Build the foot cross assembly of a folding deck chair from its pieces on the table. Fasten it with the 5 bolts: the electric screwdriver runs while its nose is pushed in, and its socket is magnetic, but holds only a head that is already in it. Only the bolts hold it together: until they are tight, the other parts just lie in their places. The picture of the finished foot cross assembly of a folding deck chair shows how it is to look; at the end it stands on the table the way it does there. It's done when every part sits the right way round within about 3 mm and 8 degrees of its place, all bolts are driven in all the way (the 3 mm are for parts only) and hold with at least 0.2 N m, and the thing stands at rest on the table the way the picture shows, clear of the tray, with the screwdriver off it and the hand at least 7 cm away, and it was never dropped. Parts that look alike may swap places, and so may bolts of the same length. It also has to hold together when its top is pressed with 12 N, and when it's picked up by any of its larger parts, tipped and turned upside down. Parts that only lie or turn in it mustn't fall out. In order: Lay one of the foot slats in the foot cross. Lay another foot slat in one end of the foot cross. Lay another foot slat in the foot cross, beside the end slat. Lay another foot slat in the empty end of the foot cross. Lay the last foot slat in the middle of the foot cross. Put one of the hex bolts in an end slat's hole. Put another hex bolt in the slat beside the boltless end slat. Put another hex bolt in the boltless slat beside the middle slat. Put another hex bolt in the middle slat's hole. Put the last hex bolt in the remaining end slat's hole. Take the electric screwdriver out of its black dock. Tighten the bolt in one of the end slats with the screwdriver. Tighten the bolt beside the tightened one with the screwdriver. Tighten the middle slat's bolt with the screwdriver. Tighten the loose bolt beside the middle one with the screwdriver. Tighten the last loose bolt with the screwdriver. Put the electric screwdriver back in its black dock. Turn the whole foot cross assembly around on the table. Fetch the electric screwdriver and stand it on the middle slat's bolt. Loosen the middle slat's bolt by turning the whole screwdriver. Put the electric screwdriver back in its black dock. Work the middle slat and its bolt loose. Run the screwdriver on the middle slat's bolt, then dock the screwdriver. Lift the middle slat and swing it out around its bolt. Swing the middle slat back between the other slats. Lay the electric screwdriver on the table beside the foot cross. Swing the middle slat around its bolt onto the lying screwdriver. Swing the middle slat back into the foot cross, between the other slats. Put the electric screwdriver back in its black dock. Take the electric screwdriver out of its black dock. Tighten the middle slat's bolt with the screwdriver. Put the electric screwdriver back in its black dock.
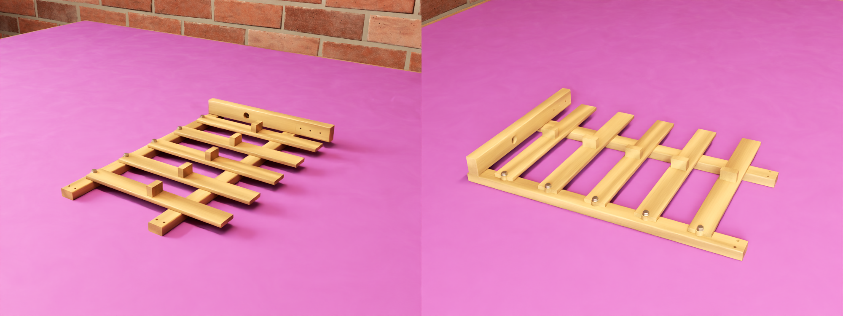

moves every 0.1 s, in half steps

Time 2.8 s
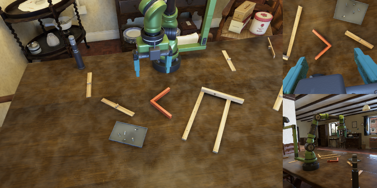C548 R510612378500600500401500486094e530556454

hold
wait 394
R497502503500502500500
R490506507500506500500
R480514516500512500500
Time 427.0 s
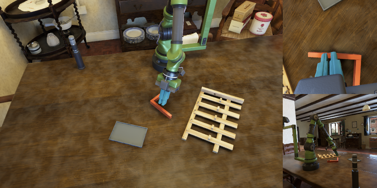C548 R522670390477592467418501558006e538555456

R567502539522524482500
R564500539520526481500
R562500538519526479500
R560500535518526478500
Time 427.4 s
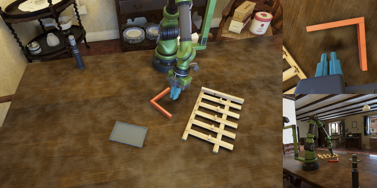C548 R538670399487598487433501574006e538555458

R558500530516526479500
R558498528516526479500
R556496525515526478500
R552496523514526476500
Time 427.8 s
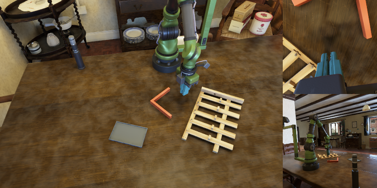C548 R551669405503600500450501587006e539555458

R549498520512526475500
R546496517512528475500
R545496516509526475500
R545498513507526475500
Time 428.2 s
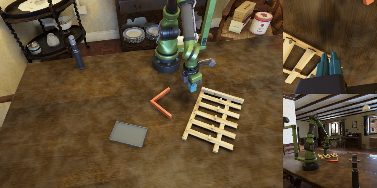C548 R561668409522597505469502595006e538555458

R542504510507526475500
R539514507507524475500
R531522504505522479500
R521528499502518485500
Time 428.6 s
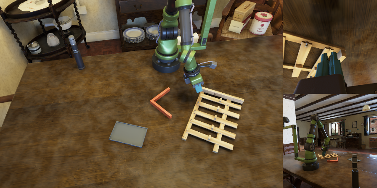C548 R569672410539592504487501599006e537556454

R513530499500510489500
R507526502500504494500
R503518500
R501510499500502500500
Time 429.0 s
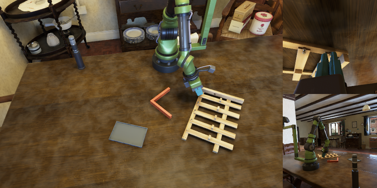C548 R570677410543590503490501600006e537558448

R500506500
hold
hold
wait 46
R500502500
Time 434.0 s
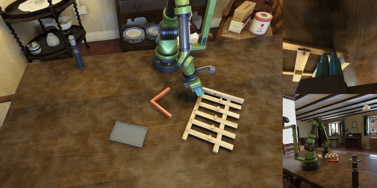C548 R570677410543590503491501600006e537558447

R501504499
R501504499
R500506500
R500506500
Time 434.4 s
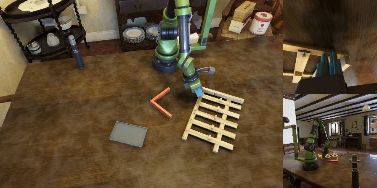C548 R570679410543590503491501600006e537559446

R500506500
R500504500
R500502500
hold
